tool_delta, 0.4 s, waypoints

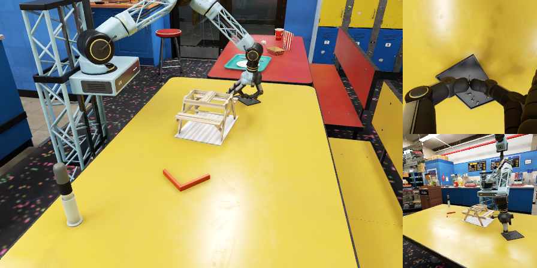R 264 699 1649, -2 99 16, -99 -4 9, 0, tips 0 -13 158, 30 122 160, 0 10 160, -30 119 161. Base. Camera 729, 0 49 87, 100 1 0

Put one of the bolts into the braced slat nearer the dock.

R516520467493497498500t500502499i500495504m500497499r500492505 B500500500
